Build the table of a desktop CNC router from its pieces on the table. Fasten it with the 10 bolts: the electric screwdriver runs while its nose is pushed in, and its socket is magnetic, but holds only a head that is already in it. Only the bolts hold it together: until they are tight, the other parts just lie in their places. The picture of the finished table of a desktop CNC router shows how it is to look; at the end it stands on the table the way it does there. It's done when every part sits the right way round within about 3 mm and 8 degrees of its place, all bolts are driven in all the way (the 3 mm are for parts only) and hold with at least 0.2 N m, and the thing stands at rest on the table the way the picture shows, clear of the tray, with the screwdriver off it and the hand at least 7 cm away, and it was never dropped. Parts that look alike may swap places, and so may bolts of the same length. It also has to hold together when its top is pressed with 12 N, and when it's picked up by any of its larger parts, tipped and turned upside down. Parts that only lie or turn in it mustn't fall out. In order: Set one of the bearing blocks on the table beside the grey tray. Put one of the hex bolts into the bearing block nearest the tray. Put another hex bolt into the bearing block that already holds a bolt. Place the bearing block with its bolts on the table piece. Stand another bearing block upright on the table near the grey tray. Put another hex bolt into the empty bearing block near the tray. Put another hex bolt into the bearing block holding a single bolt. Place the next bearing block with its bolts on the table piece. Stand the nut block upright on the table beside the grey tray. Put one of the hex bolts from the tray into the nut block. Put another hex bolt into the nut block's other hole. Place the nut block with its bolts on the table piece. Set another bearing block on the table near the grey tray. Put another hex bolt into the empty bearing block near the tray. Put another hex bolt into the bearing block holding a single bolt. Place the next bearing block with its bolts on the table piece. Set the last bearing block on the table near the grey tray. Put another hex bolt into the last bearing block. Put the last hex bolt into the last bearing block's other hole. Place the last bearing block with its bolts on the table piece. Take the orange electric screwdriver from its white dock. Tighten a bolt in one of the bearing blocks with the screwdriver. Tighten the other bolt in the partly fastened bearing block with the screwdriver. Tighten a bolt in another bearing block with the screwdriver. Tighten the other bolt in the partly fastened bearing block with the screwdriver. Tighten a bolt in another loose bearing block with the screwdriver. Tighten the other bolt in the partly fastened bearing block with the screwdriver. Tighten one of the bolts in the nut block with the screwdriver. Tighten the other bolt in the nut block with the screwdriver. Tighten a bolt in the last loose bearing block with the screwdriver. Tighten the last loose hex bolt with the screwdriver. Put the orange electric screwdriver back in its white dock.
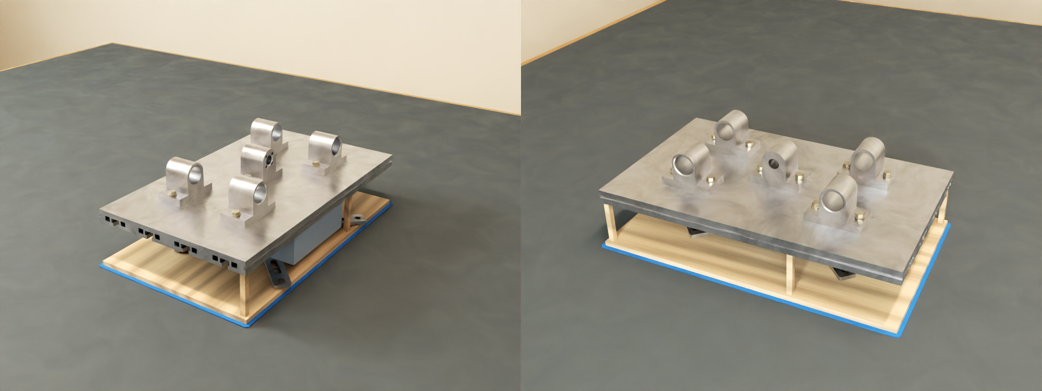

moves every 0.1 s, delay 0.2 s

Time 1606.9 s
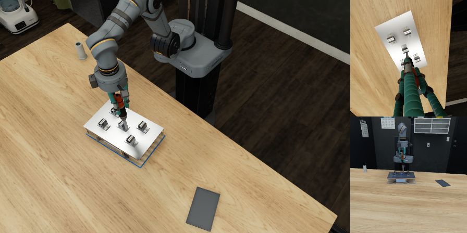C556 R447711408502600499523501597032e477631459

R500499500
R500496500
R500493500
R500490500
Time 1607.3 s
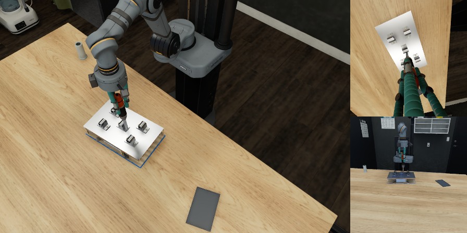C556 R447710408502600499523501597032e477631459

R500486500
R500484500
R499480500
R497478502
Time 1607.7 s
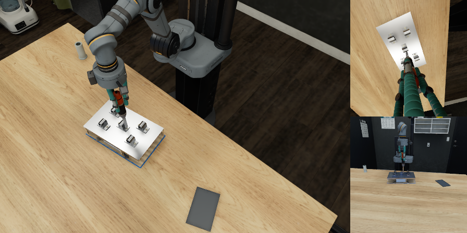C556 R447705408502600499523501597032e477631459

R488484509
R480493514
R480502514
R486505509
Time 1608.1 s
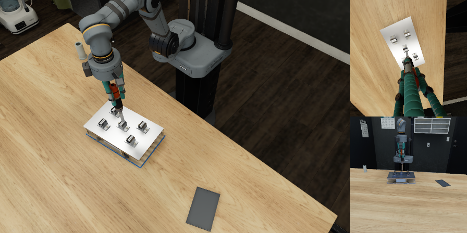C556 R443699411501600499523501597032e474631461

R494503504
hold
hold
hold
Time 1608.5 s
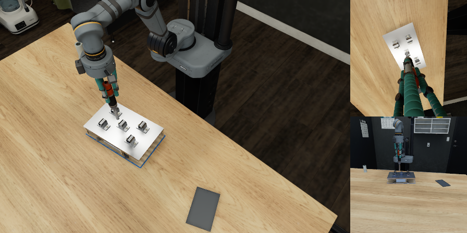C556 R439700414502600499523501597032e472631462

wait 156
R500501500
R500502500
R500504500
R501506500
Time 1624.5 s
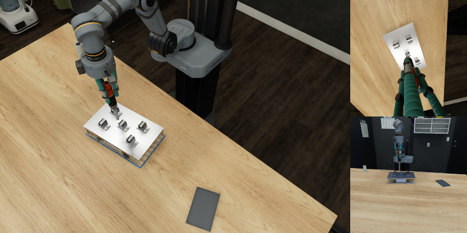C556 R439701414502600499523501597032e472631462

R501509500
R500509500
R500508500
R500506501
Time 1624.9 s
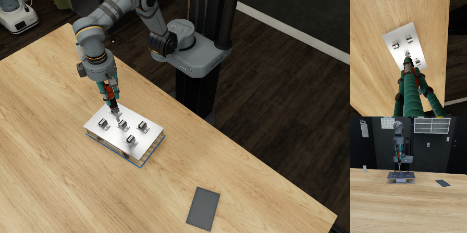C556 R439705413502600499523501597032e473631462

R500503501
R501502500
R501501500
R500501500
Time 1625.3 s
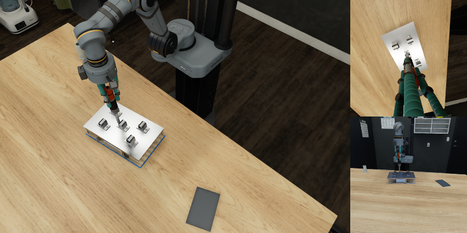C556 R439707414502600499523501597032e473631462

R500501500
R500501501
R500502500
R500503500
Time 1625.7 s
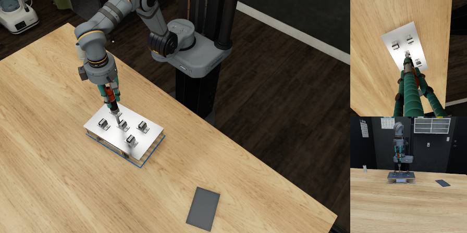C556 R439708414501600499523501597032e473631462

R500503500
R500503500
R500503500
hold
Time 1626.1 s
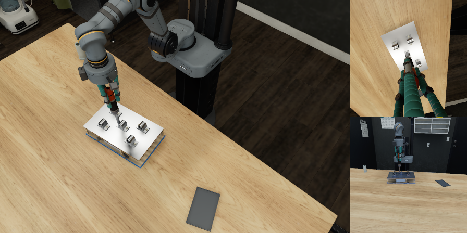C556 R439708414501600499523501597032e473631462

hold
hold
hold
hold
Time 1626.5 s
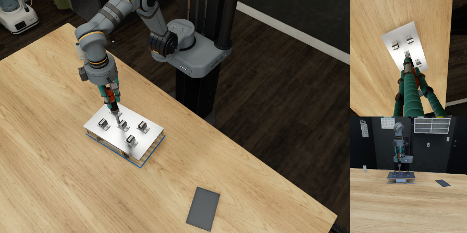C556 R439709414502600499523501597032e473631462

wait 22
R500502500
R500503500
hold
R500503500
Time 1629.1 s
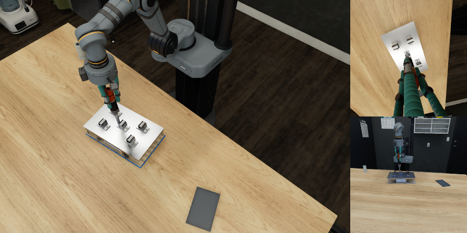C556 R439709414501600499523501597032e473631462

hold
R500503500
hold
R500503500
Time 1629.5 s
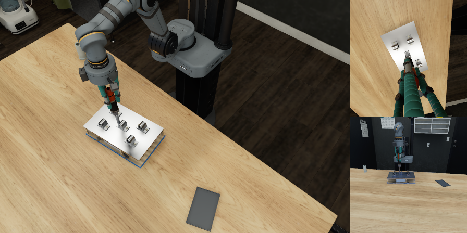C556 R439709414501600499523501597032e473631462

hold
R500504500
hold
hold
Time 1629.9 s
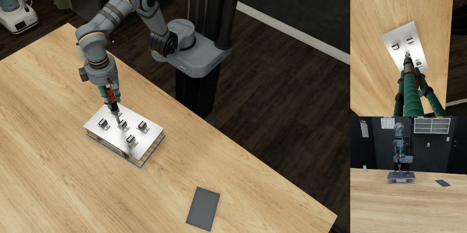C556 R439710414501600499523501597032e473631462

hold
hold
R500504499
hold
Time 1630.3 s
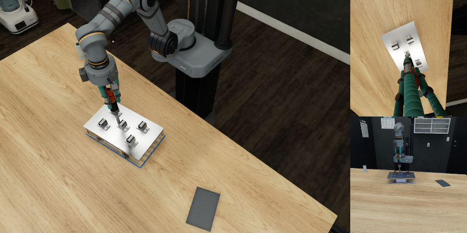C556 R439710414501600499523501597032e473631462

R500503500
R500503500
hold
hold
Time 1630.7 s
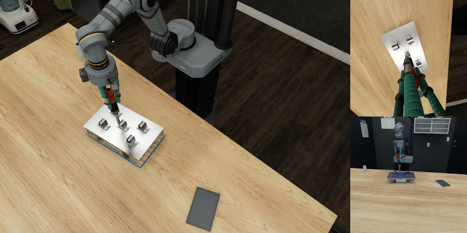C556 R439710414501600499523501597032e473631462

R500504500
hold
hold
hold
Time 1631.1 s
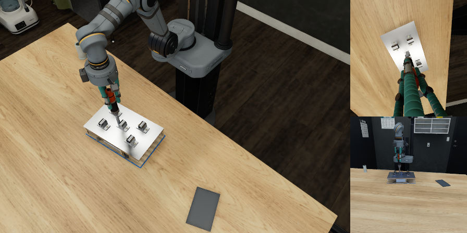C556 R439710414501600499523501597032e473631462

hold
hold
R500504500
hold
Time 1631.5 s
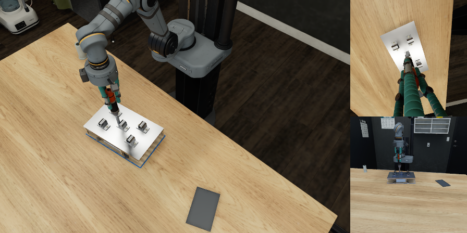C556 R439710414501600499523501597032e473631462

hold
hold
hold
R500504499
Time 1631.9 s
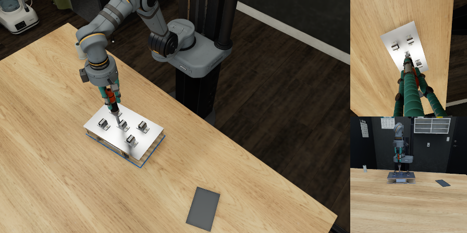C556 R439710414501600499523501597032e473631462

hold
hold
R500503500
hold
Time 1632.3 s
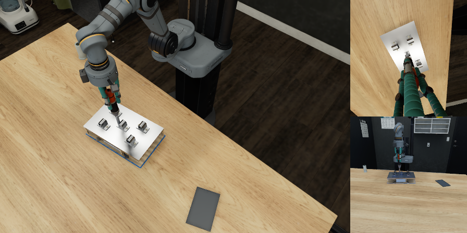C556 R439711414501600499523501597032e473631462

hold
R500504500
hold
hold
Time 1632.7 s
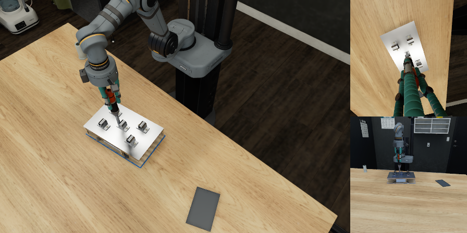C556 R439711414501600499523501597032e473631462

hold
hold
hold
hold
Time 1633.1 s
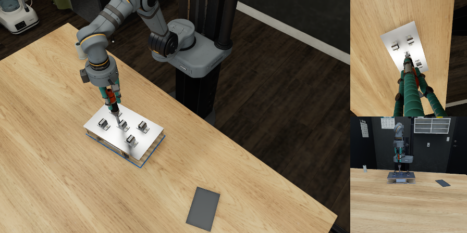C556 R439711414501600499523501597032e473631462

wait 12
R500501499
R500497499
R500494500
R500492500
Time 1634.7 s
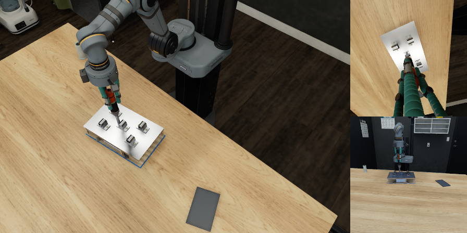C556 R439710414501600499523501597032e473631462

R500487501
R500485501
R500480501
R500476505
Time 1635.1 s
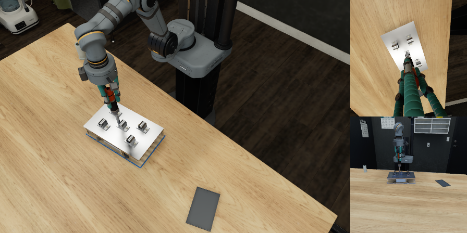C556 R439707414502600499523501597032e473631462

R498482517
R495492530
R495500530
R498504522
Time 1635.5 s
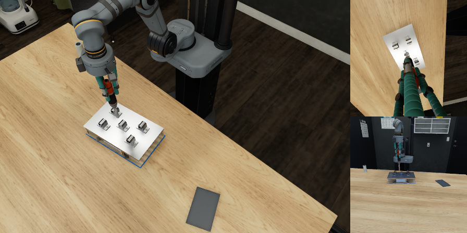C556 R438699419501600499523501597032e474629468

R500504510
hold
R500499500
hold
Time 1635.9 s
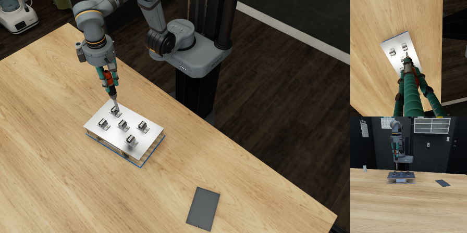C556 R438700427502600499523501597032e475628472

hold
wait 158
R500500501
R500501501
R500503501
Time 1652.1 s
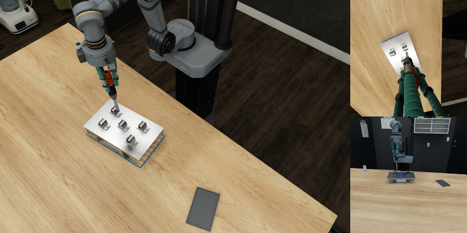C556 R438700427502600499523501597032e475628472

R500505500
R500507500
R500509500
R501509500
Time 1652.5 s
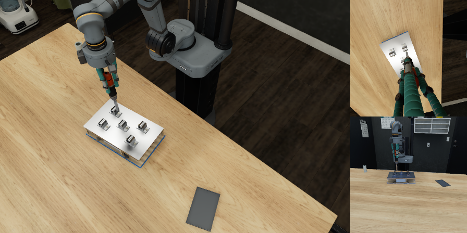C556 R437703427502600499523501597032e475628472

R501507500
R500504500
R500503501
R500502501
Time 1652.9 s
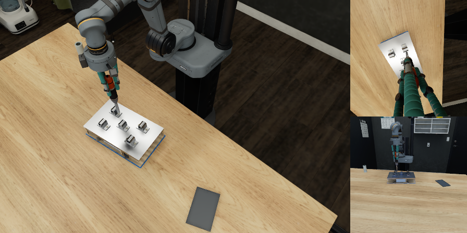C556 R437707426502600499523501597032e475628472

R500501500
R500501500
R500501500
R500502500
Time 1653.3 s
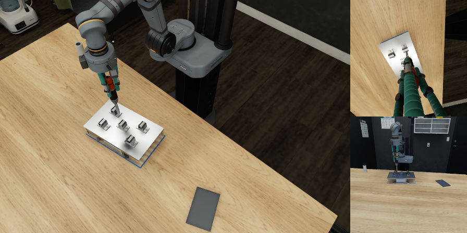C556 R437708427501600499523501597032e475628472

R500503500
hold
R500503500
hold
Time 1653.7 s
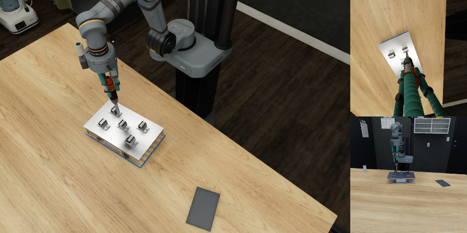C556 R437708427501600499523501597032e475628472

hold
hold
hold
hold
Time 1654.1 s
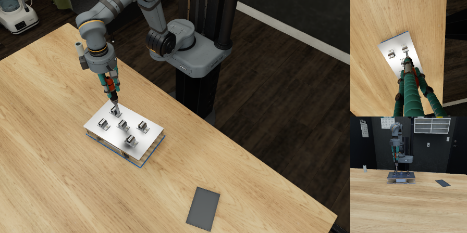C556 R437709427502600499523501597032e475628471

hold
hold
hold
hold
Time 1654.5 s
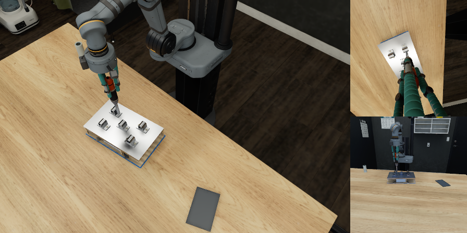C556 R437709427502600499523501597032e475628472

hold
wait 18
R500502501
R500503501
hold
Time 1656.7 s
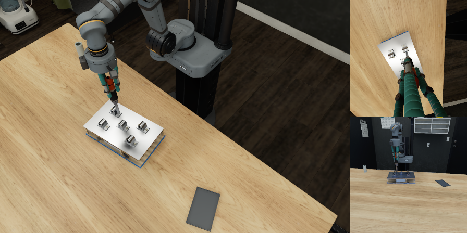C556 R437709427502600499523501597032e475628472

R500503500
hold
R499503501
hold
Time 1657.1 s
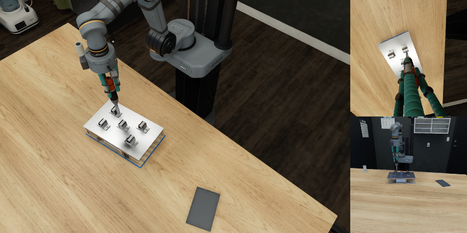C556 R438709427502600498523501597032e475628472

R500503500
R500504500
hold
hold
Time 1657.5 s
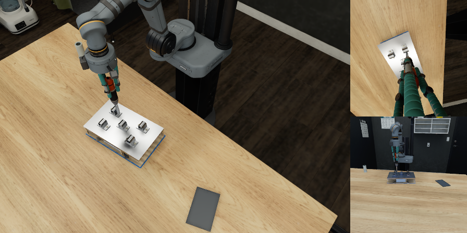C556 R437709427501600498523501597032e475628472

hold
hold
R500503500
hold
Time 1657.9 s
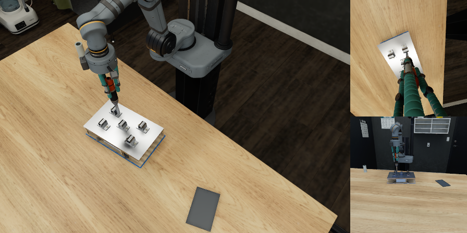C556 R437709427501600498523501597032e475628472

R500504500
hold
hold
hold
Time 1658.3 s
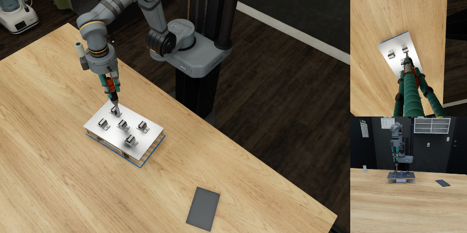C556 R437710427501600498523501597032e475628472

hold
hold
R500504500
hold
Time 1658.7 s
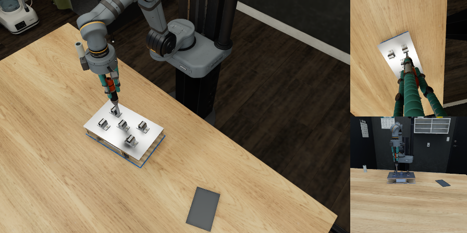C556 R437710427501600499523501597032e475628471

hold
hold
hold
hold
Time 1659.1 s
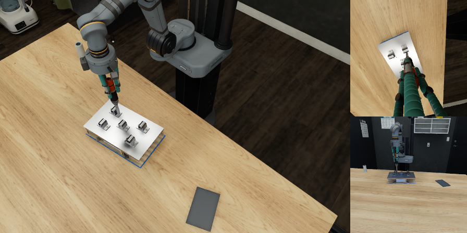C556 R437710427501600499523501597032e475628471

R500504500
hold
hold
hold
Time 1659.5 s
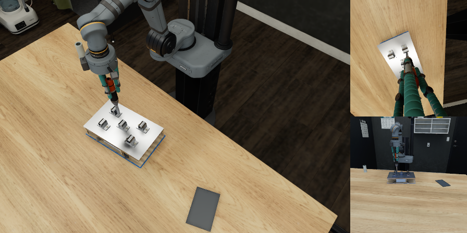C556 R437710427501600499523501597032e475628471

hold
R500504500
hold
hold
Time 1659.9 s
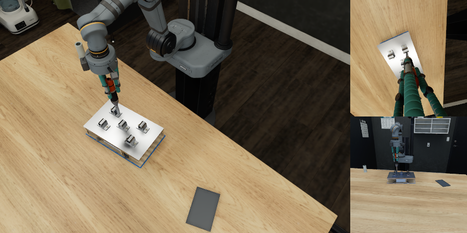C556 R437710427501600499523501597032e475628471

hold
hold
hold
R500504500
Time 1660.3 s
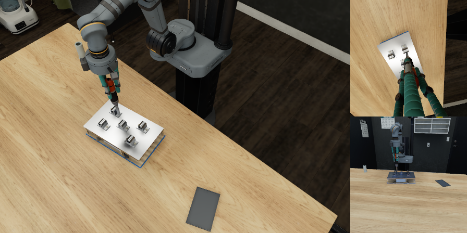C556 R437711427501600499523501597032e475628471

hold
hold
hold
hold
